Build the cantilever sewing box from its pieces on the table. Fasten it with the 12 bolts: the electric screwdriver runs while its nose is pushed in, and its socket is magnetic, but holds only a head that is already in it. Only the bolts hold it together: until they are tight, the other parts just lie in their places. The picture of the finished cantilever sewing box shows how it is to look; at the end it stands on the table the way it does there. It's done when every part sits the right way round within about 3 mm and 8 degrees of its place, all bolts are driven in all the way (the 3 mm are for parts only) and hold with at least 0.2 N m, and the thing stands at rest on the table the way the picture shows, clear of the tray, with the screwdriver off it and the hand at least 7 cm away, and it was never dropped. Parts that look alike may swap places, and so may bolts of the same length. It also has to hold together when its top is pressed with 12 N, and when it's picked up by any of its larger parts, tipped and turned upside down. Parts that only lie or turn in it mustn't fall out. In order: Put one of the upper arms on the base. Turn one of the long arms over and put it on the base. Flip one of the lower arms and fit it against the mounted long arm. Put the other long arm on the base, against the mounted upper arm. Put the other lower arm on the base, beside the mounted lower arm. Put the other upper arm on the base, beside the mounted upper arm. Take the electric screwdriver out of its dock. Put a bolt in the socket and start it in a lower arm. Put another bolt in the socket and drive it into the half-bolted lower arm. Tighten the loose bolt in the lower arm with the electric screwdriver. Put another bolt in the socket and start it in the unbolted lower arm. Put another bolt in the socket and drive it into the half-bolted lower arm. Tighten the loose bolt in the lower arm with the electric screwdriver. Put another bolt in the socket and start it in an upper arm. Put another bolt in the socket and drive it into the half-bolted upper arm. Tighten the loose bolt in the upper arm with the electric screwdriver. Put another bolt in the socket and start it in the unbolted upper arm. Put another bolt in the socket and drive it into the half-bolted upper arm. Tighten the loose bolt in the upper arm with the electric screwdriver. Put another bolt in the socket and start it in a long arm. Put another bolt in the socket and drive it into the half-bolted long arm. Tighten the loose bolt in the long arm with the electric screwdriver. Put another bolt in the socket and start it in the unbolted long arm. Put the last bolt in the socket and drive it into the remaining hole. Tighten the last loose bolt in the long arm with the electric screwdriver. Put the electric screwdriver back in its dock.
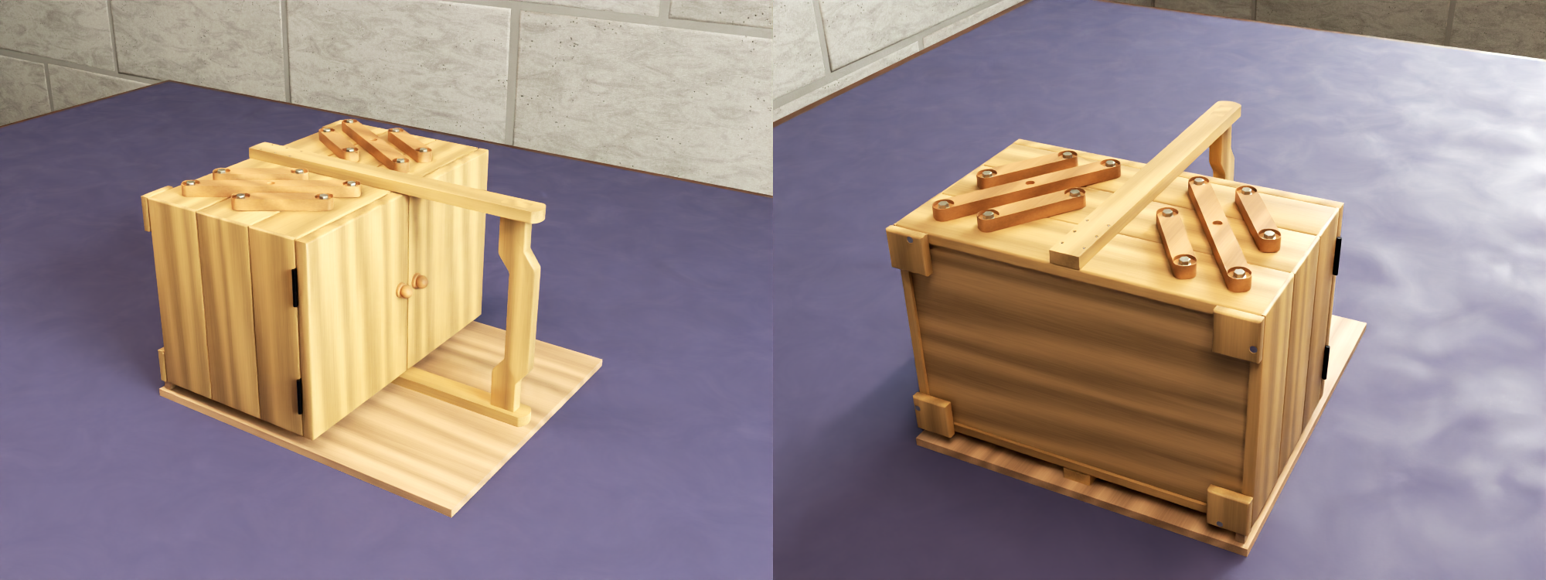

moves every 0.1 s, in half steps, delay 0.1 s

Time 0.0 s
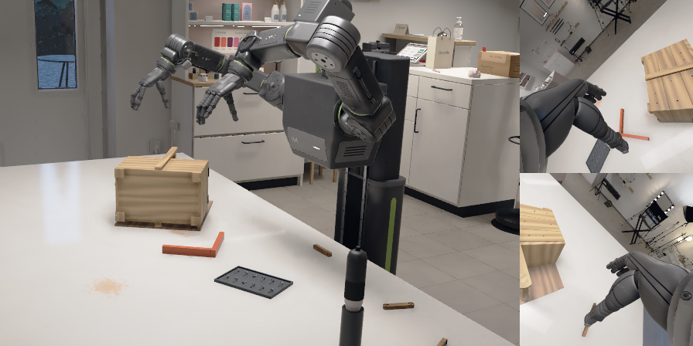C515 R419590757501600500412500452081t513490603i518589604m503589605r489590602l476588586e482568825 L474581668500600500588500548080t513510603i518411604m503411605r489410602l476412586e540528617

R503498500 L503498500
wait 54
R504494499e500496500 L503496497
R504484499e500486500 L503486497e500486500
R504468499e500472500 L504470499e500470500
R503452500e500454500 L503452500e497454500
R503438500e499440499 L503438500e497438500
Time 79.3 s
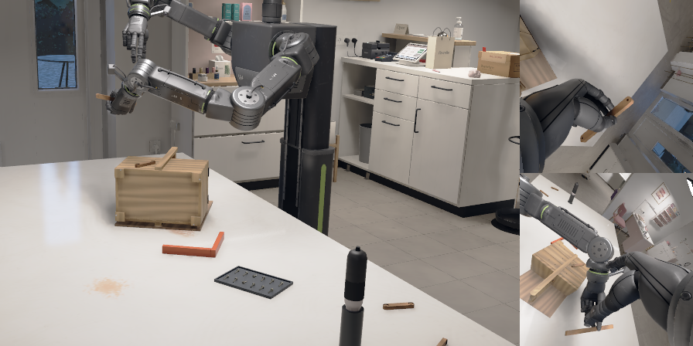C515 R414552735500600500498500400081t513489603i520589604m505589605r492534556l482533551e412512833 L392583740453500588523403513008t513471604i520451605m506451605r491464547l482465543e492579700

R503540503
R501562504e490522498
R500582503
R501568504
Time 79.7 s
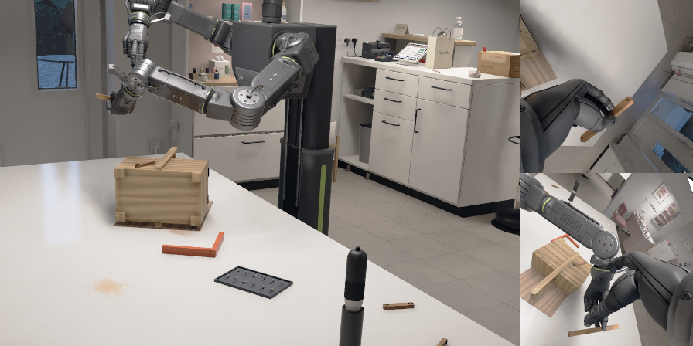C515 R414560735500600500498500400081t513489603i520589604m505589605r492534556l482533551e410515833 L392583740452500588523403513008t513471604i520451605m506451605r491464547l482465543e492579700

R503540503
R503518503
Rm500503500
Rm500504500
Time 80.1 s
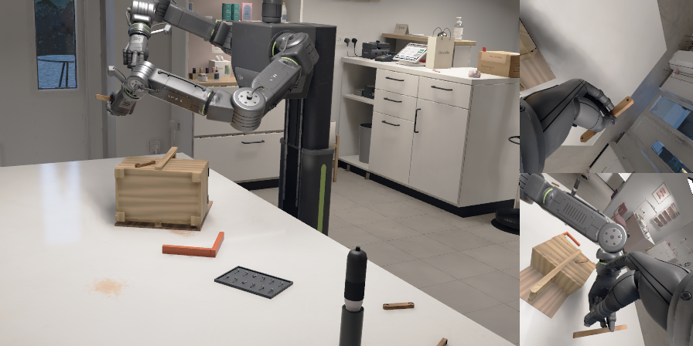C515 R414565735500600498498498400081t513489603i520589604m505587605r492534556l482533551e409517834 L392584740453498588524404511008t513471604i520451605m506451605r491464547l482465543e493580700

Ri500501500
Rm500505500
L501494504
Rm500505500
Rm499506500
hold
hold
Rm499507500
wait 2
R501498501m499507500
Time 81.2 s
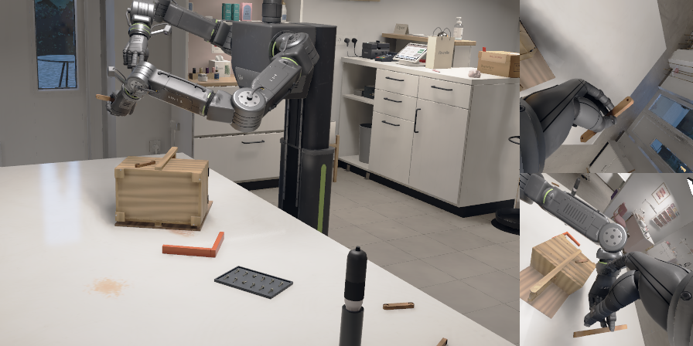C515 R414565735500600498498498400081t513489603i520589604m506588605r492534556l482533551e409517834 L392584740454497589524404510008t513471604i520451605m506451605r491464547l482465543e493580700

R501488501
R501468501m499507499
R504450502m499508499
R503436500e511476495
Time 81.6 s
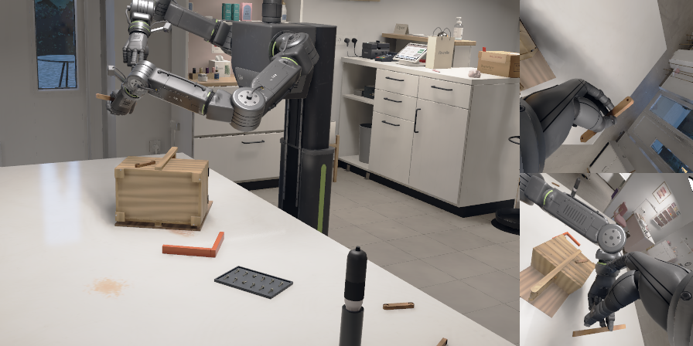C515 R414561735500600499498499400081t513489603i520589604m505594605r492534556l482533551e410516833 L392583740453499588524403511008t513471604i520451605m506451605r491464547l482465543e492579700

R503434503m500498500 Li499507497
R500444503m501494500
R503460503 L501498501499498499500
Li499506498
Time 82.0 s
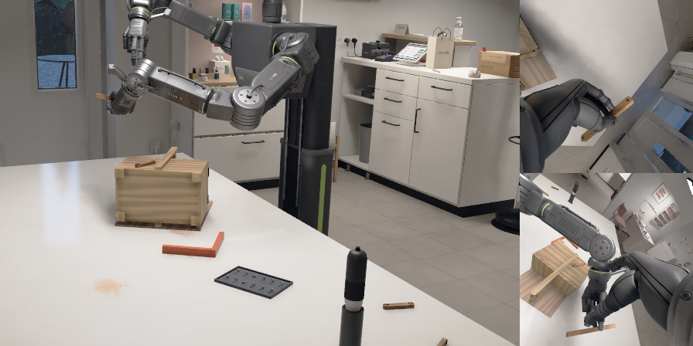C515 R414552735500600500498500400081t513489603i520589604m505591605r492534556l482533551e412512833 L392583740452500588523403513008t513472605i520451605m506451605r491464547l482465543e492579700

hold
L503500503500500500500
hold
hold
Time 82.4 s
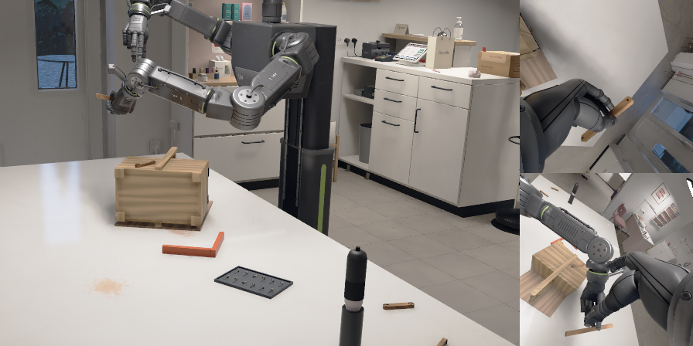C515 R414551735500600500498500400081t513489603i520589604m506590605r492534556l482533551e412512833 L392583740452501588522403513008t513472605i520451605m506451605r491464547l482465543e493579700

L501498501
R500498503500502497500
R500502506500508492500
R501510510498518477500
R501520516495534460500e480534522
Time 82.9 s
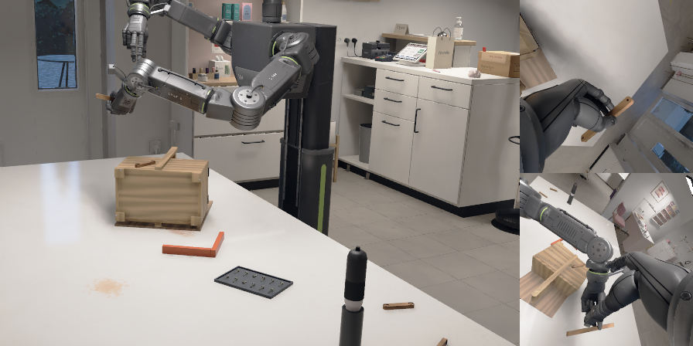C515 R414551736505600500494500400081t513489603i520589604m506590605r492534556l482533551e411512834 L392583740452501588522403513008t513472605i520451605m506451605r491464547l482465543e492579700

R498528524495550442500
R495534530495566422500e466568546
R491538537497578407500e464582558
R483542543500590392500e466596568
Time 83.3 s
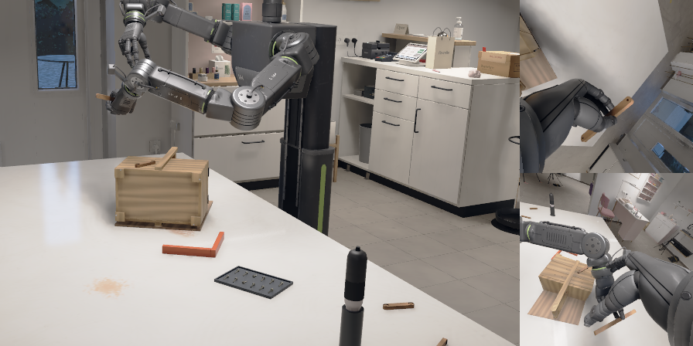C515 R415556739541591489463506407081t513489603i520589604m506590605r492534556l482533551e406521841 L392583740452501588522403513008t513472605i520451605m506451605r491464547l482465543e492579700

R477546549505598383500e472600578
R470548556509602376500e481600584
R466550560513602374500e490598589
R461550564518600376500e499590589
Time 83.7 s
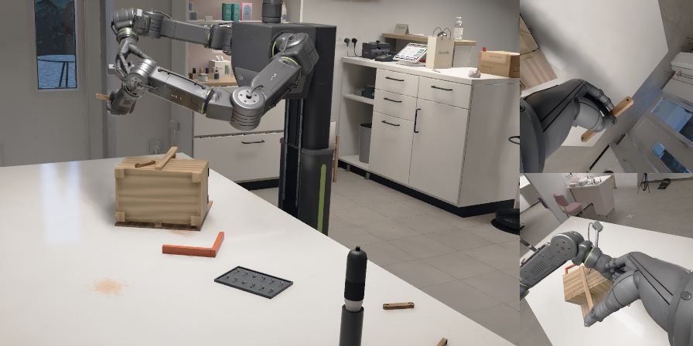C515 R412562746575550457435546439081t513489603i520589604m506590605r492534556l482533551e403537855 L392583740452501588522403513008t513472605i520451605m506451605r491464547l482465543e492579700

R461550567519594383500e508582587
R464548564518584394500 Le497500503
R469546560517572407500e518556568
R476538550516558424500
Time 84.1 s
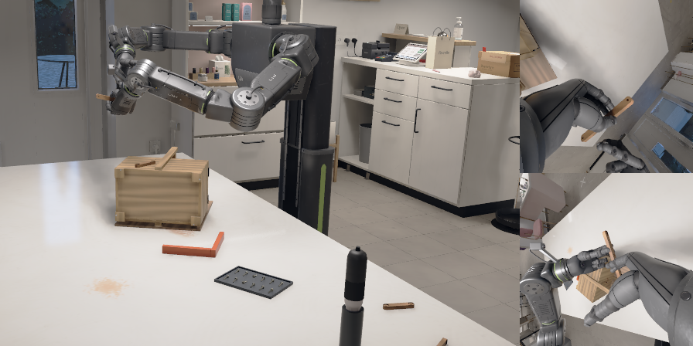C515 R405569755564510424456586475081t513489603i520589604m506590605r492534556l482533551e404548869 L392583741452501588522403513008t513472605i520451605m506451605r491464547l482465543e492579700

R483532541511544442500e514540541
R489520527508528465500
R495510513505514482500
R498502504
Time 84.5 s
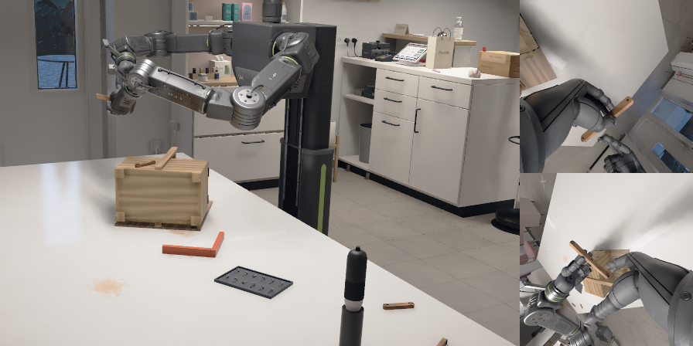C515 R401573760548500412476596487081t513489603i520589604m506590605r492534556l482533551e406553875 L392583741452501588522403513008t513472605i520451605m506451605r491464547l482465543e492579700

hold
hold
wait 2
R503502500
R503508500
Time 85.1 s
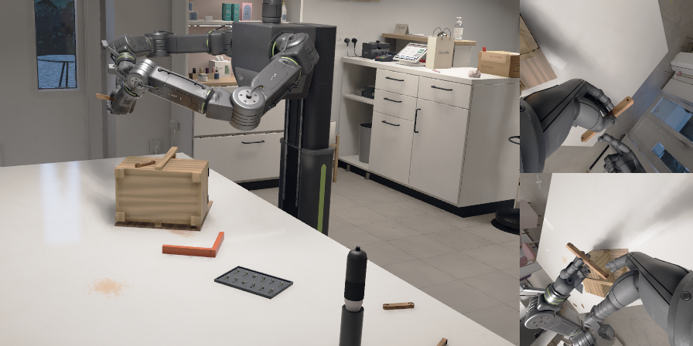C515 R401573760548500412477597487081t513489603i520589604m506590605r492534556l482533551e406553875 L392583741452501588522403513008t513472605i520451605m506451605r491464547l482465543e492579700

R503520500
R503538500
R506552500
R506560500
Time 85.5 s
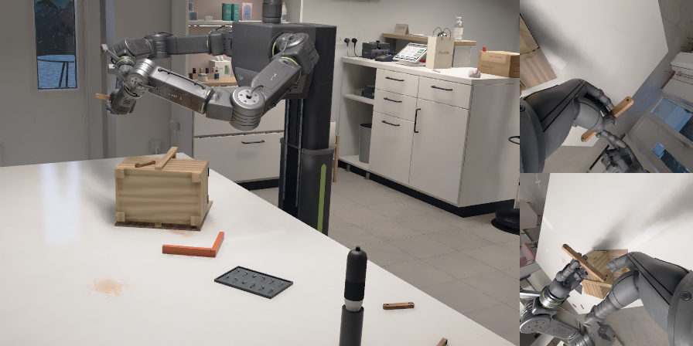C515 R401578760548500412477597487081t513489603i520589604m506590605r492534556l482533551e407555875 L392583741452501588522403513008t513472605i520451605m506451605r491464547l482465543e492579700

R504558502
R504548502 Lt502488496
R504534502
hold
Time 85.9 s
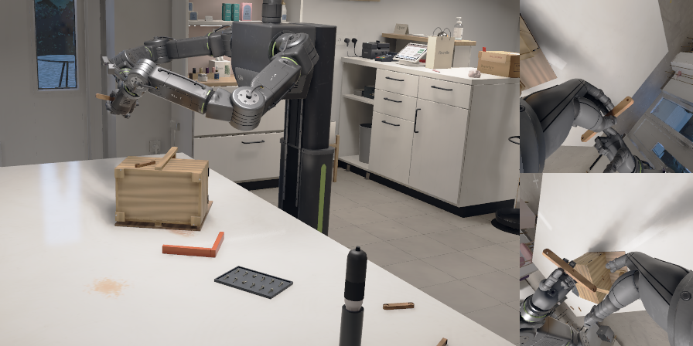C515 R402587760548500412477597487081t513489603i520589604m506590605r492534556l482533551e407559875 L392583741452501588522403513008t514472605i520451605m506451605r491464547l482465543e492579700

hold
Lt501488496
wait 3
Rt500504501i500496501m500495500
Rt500505501i500495501
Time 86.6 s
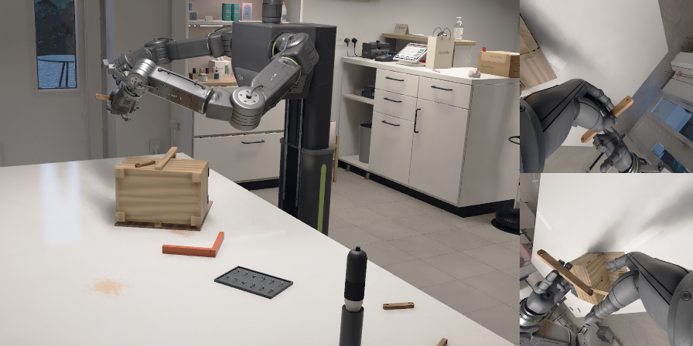C515 R402588760548500412477597487081t513490603i520589604m506590605r492534556l482533551e407559875 L392583741452501588522403513008t514472605i520451605m506451605r491464547l482465543e492579700

Ri500495501m500495500
Rt500504500i500499499m500495500 Lt500488496
Ri500502499
Ri500503498m500498500
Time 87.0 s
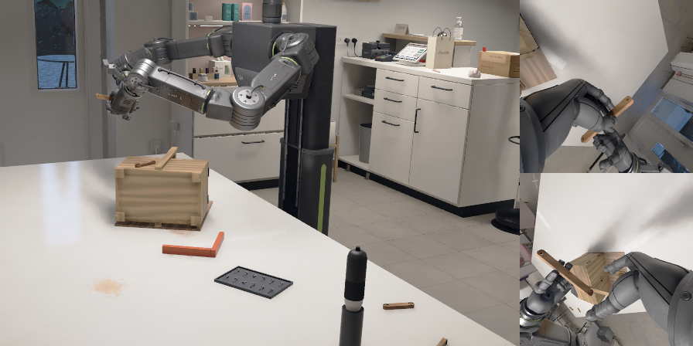C515 R402588760548500412477597487073t513496604i520579607m505583605r492534556l482533551e407559875 L392583741452501588522403513008t513472605i520451605m506451605r491464547l482465543e492579700

Ri500503498
Ri500503498
Rt500505500i501507498m500496500
Rt500510500i501508498m500490500
Rt500513500m500488500
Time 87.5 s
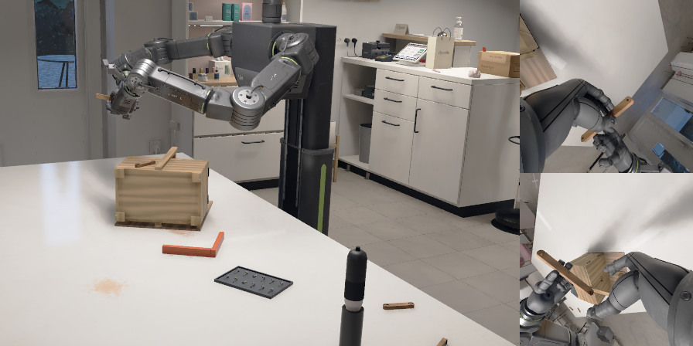C515 R402588760548500412477597487066t513501604i520583606m505578605r492534556l482533551e407559875 L392583741452501588522403513008t513472605i520451605m506451605r491464547l482465543e492579700

Rt500504500i500502499m500499500
Rt500513500i499491501m500496500r500500498l501500498
Rt501523497i499483501m500490498
Rt502533492i499480500m499483496r500500497l501500498
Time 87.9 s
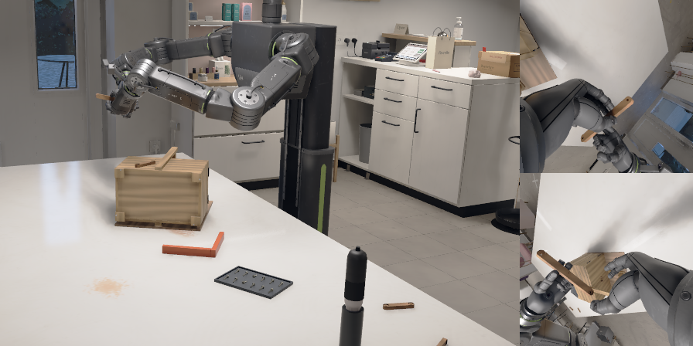C515 R402588760548500412477597487043t513517604i519576607m505569605r492534554l482533549e407559875 L392583741452501588522403513008t513472605i520451605m506451605r491464547l482465543e492579700

Rt502526491i499483498m499484496l500500498
Rt501513496i500489498m500489499r500500498l500500498 Lt501488496
Rt498481506i501498499m501503503r500500502l500500501
Ri501500501r500500502l500500502
